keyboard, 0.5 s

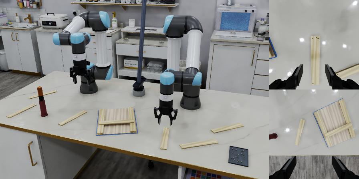R -330 613 1478, 0 100 0, 94 0 -34, 85. L 165 805 1328, -1 100 1, 98 1 -20, 57. Camera 905, -1 41 91, 100 2 0

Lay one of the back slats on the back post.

L> d5 f18 s1 q1
